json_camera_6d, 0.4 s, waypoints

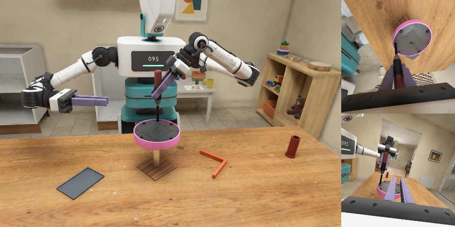R -239 -44 857, 100 4 3, 1 35 -94, 15. L -61 -80 949, -64 73 24, 17 44 -88, 27. Base. Camera 655, 4 -90 -44
{"right": {"position": [-0.239, -0.044, 0.857], "rotation": [0.048, -0.936, -0.349, 0.009, 0.350, -0.937], "gripper": 0.015}, "left": {"position": [-0.061, -0.080, 0.949], "rotation": [0.751, 0.525, 0.402, 0.166, 0.439, -0.883], "gripper": 0.027}, "base": [0.000, 0.000, 0.000]}

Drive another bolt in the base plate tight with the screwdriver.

{"right": {"position": [-0.239, -0.043, 0.857], "rotation": [0.047, -0.937, -0.347, 0.008, 0.348, -0.937], "gripper": 0.015}, "left": {"position": [-0.062, -0.075, 0.951], "rotation": [0.750, 0.526, 0.401, 0.165, 0.439, -0.883], "gripper": 0.019}, "base": [0.000, 0.000, 0.000]}
